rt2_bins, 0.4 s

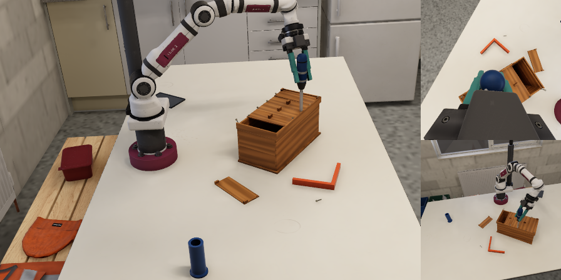R 525 13 278, 17 -46 -87, -94 -34 0, 33. Camera 363 -1603 975, -8 87 -49, 100 5 -8

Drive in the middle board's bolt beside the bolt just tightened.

0 128 128 126 128 128 128 255
